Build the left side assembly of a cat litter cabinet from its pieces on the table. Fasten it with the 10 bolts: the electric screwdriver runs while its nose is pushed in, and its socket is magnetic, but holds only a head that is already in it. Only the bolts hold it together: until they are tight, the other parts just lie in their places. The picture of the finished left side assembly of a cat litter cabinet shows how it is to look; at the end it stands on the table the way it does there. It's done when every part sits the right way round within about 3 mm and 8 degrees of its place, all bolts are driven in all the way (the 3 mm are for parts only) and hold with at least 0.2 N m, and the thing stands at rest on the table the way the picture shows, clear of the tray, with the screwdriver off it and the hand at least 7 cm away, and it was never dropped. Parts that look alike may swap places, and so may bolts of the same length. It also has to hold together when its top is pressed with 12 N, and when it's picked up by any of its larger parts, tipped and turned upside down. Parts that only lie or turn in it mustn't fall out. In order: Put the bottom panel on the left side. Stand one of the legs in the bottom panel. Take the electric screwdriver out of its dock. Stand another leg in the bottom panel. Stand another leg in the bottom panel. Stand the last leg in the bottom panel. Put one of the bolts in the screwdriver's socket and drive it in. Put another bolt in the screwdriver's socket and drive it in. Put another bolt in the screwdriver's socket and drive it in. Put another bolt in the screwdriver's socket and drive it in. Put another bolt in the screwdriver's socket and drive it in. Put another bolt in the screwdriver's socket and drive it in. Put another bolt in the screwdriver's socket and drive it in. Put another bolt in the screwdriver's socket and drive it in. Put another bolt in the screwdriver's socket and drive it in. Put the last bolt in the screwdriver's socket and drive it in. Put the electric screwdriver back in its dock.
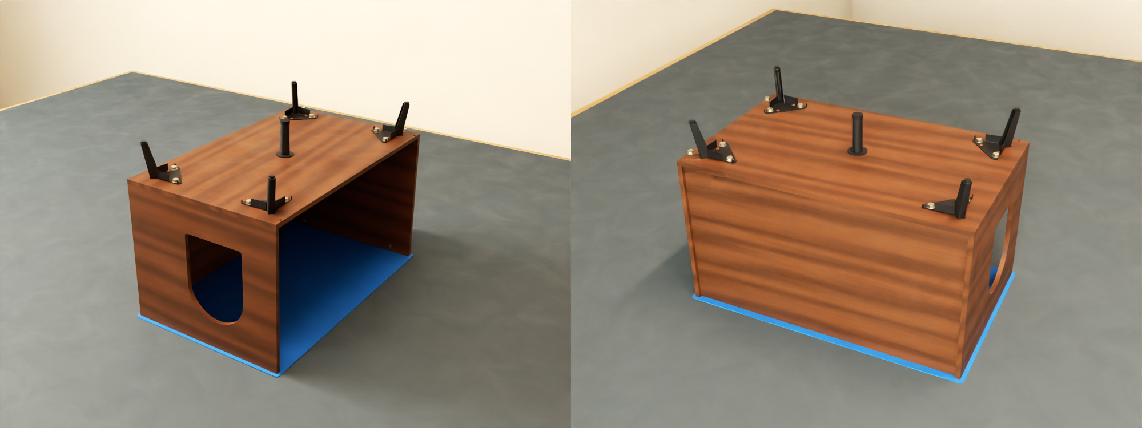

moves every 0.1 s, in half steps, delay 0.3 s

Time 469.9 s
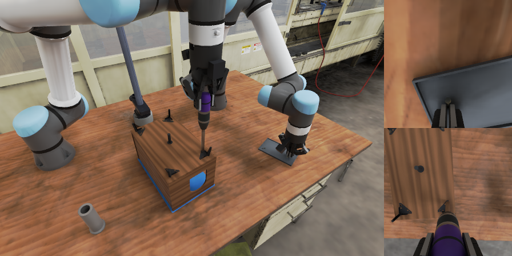C540 R506571365500600501585499553033 L601653394517598512444500583002

R500508500 L500482500
L500474500
L500476500
L500484500
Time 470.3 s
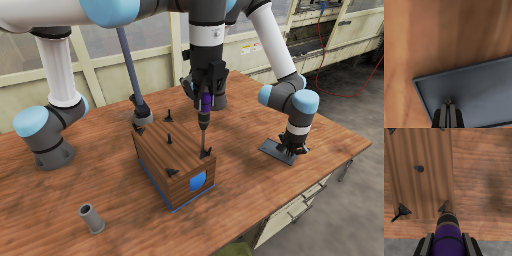C540 R506571365500600501585499553033 L601652394517598512444500583002

hold
hold
hold
hold
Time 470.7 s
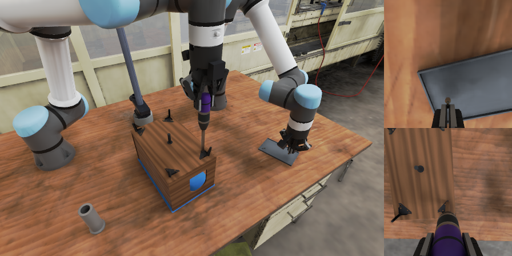C540 R506571365500600501585499553033 L601648394517598512444500583002

hold
hold
hold
hold
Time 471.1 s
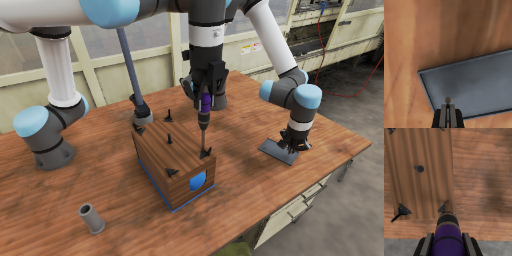C540 R506571365500600501585499553033 L601648394517598512444500583002

hold
hold
hold
hold
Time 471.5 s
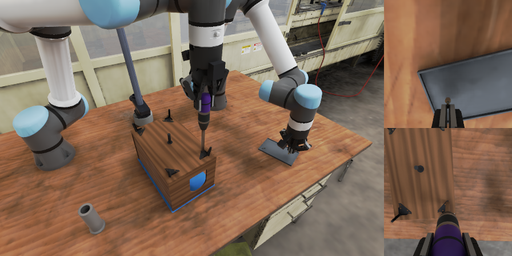C540 R506572365500600501585499553033 L601648394517598512444500583002

hold
hold
L498496499
L496482500499500502500
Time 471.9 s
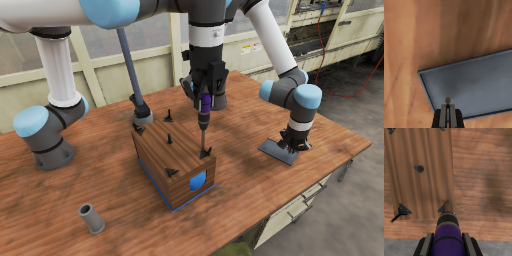C540 R506572365500600501585499553033 L601648394517598512444500583002

R500506500 L484466500497500505500
L462452501494502515500
L441444502490506522500
L424446504487506530500
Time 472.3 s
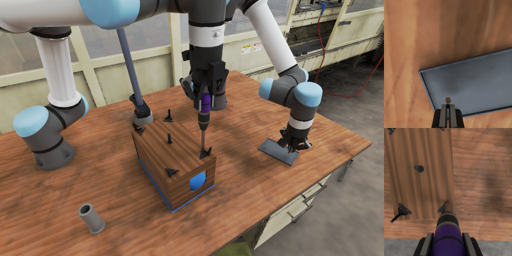C540 R506572365500600501585499553033 L599644394516598511444500583002

L412452504484506535500
L409456505485508538500
R500508500 L411458506485508538500
L409462505485508538500
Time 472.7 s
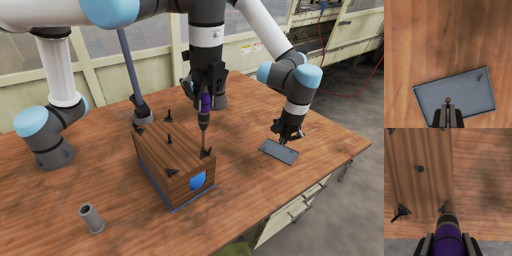C540 R506572365500600501585499553033 L583633395497600501448497585001

L409466505483508537500
L409466505483508537500
L409466505485508538500
L408468507485508538500
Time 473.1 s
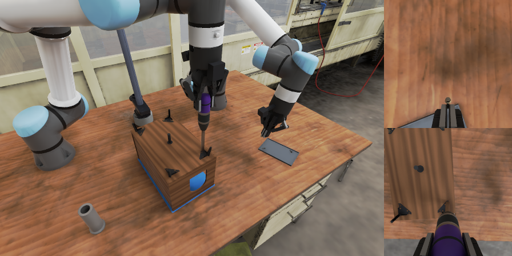C540 R506572365500600501585499553033 L564625396471595491454495589001

R502506501 L405468507483508537500
L408468507483508537500
L409470505485508538500
L409472505485508538500
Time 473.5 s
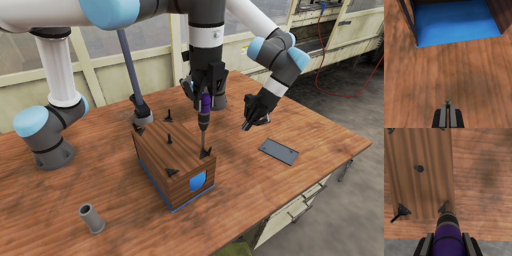C540 R506572365500600501585500553033 L544617398448583482461495592001

R500506500 L411474506485508538500
L410472508482508538500
L414474505483508537500
L422478503486506531500
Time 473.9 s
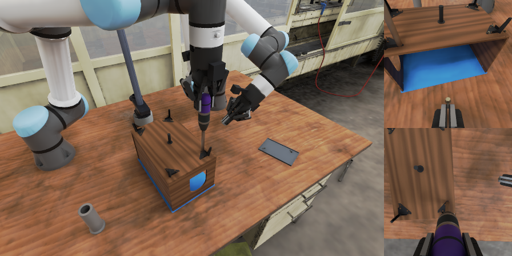C540 R506572365500600500585500553033 L524611399427565478467496594001

R501508498 L433482503488506528500
L453488505491504520500
L470492503494502515500
R500506500
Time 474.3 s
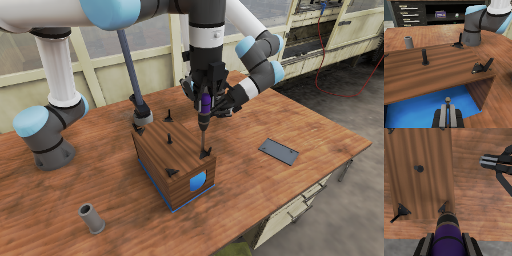C540 R506572365500600501585500553033 L507606400414544476473499596001

hold
hold
hold
hold
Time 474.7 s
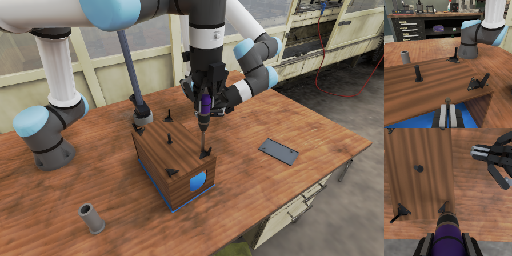C540 R506572365500600501585499553033 L503605401411538475473500596002

hold
hold
hold
hold
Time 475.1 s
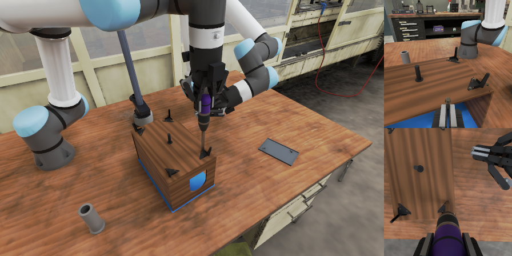C540 R506572365500600501585499553033 L503605401411538475473500596002

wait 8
R500504500
R500494500
R500482500
R500468500
R500454500
R501454498
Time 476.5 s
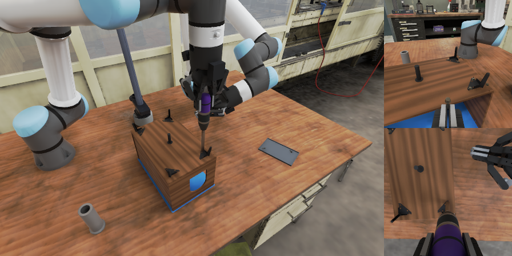C540 R506571365500600501585499553033 L503605401411538475473500596002

R501458498500500500500
R500466500
R500476500
R500488500
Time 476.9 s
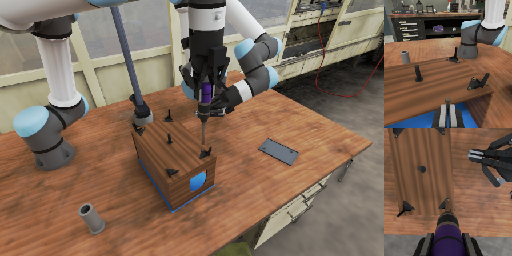C540 R506562365501600500585499553033 L503605401411538475473500596002

hold
hold
hold
hold
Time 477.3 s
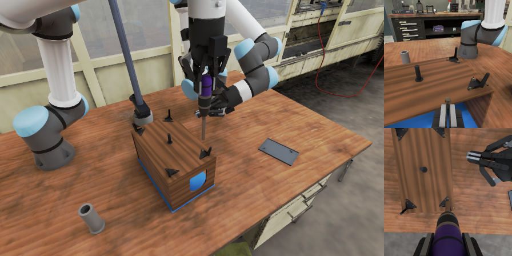C540 R506559365501600500585499553033 L503605401411538475473500596002

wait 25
R500496500
R500486504
R497474512500502500500
R494464531500506500500
R492460549500510500500
R488460567500514500500
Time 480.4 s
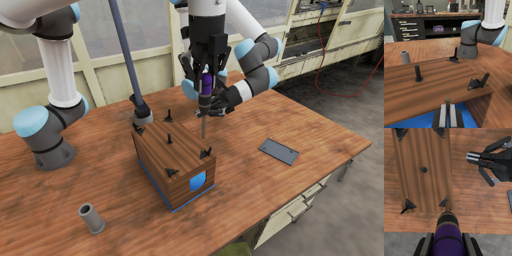C540 R506556366501600501585499552033 L503605401411538475473500596002

R486464580500516500500
R484470588500518500500
R484480588500518500500
R484492579502514501500
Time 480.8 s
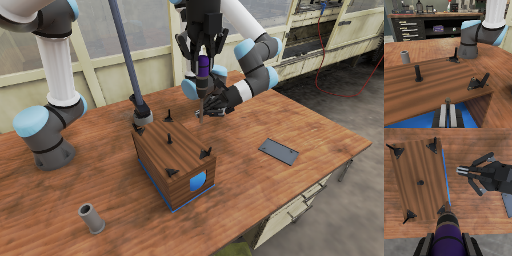C540 R504548380501600500590499544033 L503605401411538475473500596002

R486502564502512501500
R491512543
R495518520500504500500
R498514508
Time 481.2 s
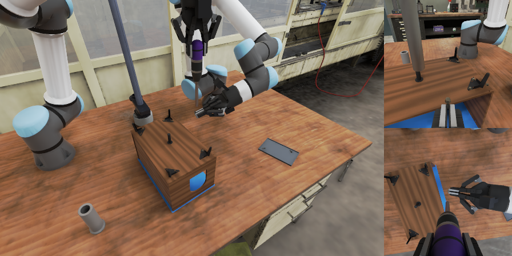C540 R501546397501600500594499533033 L503605401411538475473500596002

hold
L498500499
hold
L500500500
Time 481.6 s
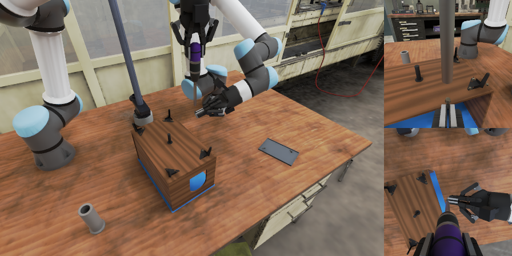C540 R500549400500600500595500531033 L503605401411538475473500596002

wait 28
R500502500
R500510500
R500516500
R500518500
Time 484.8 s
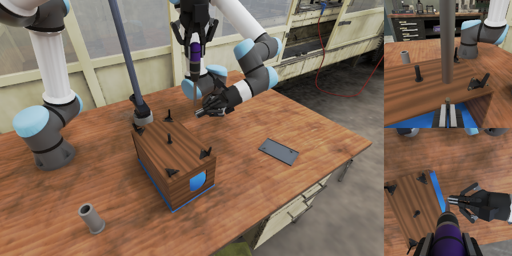C540 R500549400501600500595499531033 L503605400411538475473500596002

R500520500
R498520499
R498516499
R500508500
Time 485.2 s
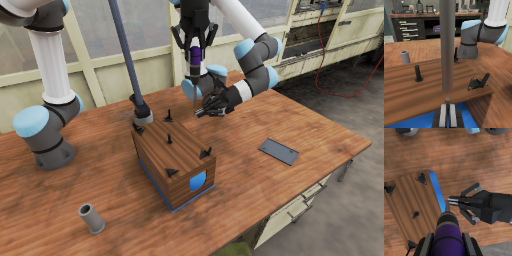C540 R500553400500600500595500531033 L503605400411538475473500596002

R500504500500496500500
R500500500500488500500
R500498500500494500500
R500498500500514500500
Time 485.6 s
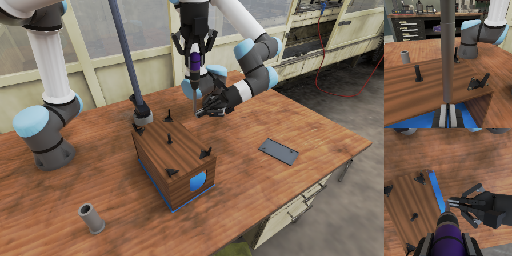C540 R500556399501600500595499532033 L503605400411538475473500596002

R500498500500520500500
R500498500500504500500
R500498500500492500500
R500498500500492500500
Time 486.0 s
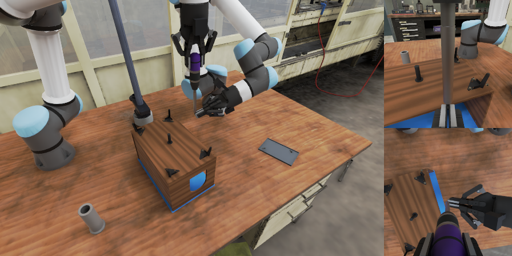C540 R500557399501600500596499529033 L503605400411538475473500596002

hold
hold
hold
hold
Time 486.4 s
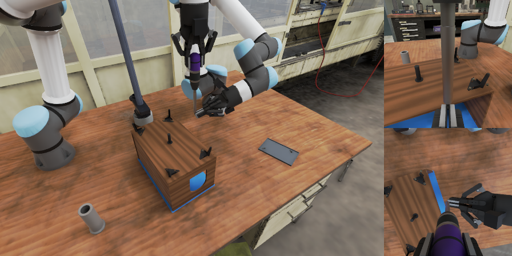C540 R500557399501600500595499532033 L503605400411538475473500596002

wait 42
L500500500500500500514
L500500500500500500506
hold
hold
hold
